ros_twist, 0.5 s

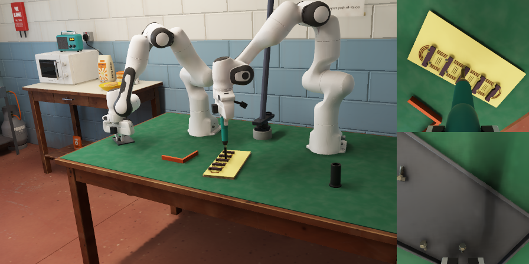R 383 -695 24, 0 0 -100, -2 100 0, 8. L 410 5 208, 0 -1 -100, 71 70 0, 34. Camera 1935 900 729, -79 -54 -30, -54 84 -7

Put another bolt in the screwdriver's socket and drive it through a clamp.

right_twist: {linear: {x: -0.001, y: -0.003, z: -0.013}, angular: {x: 0.00, y: 0.01, z: -0.01}}
right_gripper: {position: 0.009}
left_twist: {linear: {x: 0.000, y: 0.000, z: 0.000}, angular: {x: 0.00, y: 0.00, z: 0.00}}
left_gripper: {position: 0.001}
